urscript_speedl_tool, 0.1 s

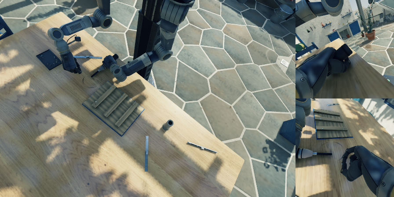R -297 864 573, 25 96 12, 23 7 -97, 0, tips 18 40 106, 23 51 108, 7 45 63, -11 43 56, -22 42 51. L -115 918 706, -10 87 49, 62 44 -65, 0, tips 35 -64 103, 20 -36 71, 6 -34 71, -9 -30 66, -21 -29 65. Base. Camera 907, 15 89 42, 99 -17 0

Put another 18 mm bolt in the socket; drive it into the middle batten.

speedl(in_tool([0.061, 0.118, 0.079, 0.16, 0.06, -1.21]), a=5) # right
rq_move(254) # right
set_thumb([0.000, 0.000, 0.000]) # right
set_index([0.000, 0.000, 0.000]) # right
set_middle([0.000, 0.000, 0.000]) # right
set_ring([0.000, 0.000, 0.000]) # right
set_little([0.000, 0.000, 0.000]) # right
speedl(in_tool([0.000, 0.000, 0.000, 0.00, 0.00, 0.00]), a=5) # left
rq_move(255) # left
set_thumb([-0.011, -0.014, -0.011]) # left
set_index([0.000, 0.000, 0.000]) # left
set_middle([0.000, 0.000, 0.000]) # left
set_ring([0.000, 0.000, 0.000]) # left
set_little([0.000, 0.000, 0.000]) # left
set_base([0.000, 0.000, 0.00])
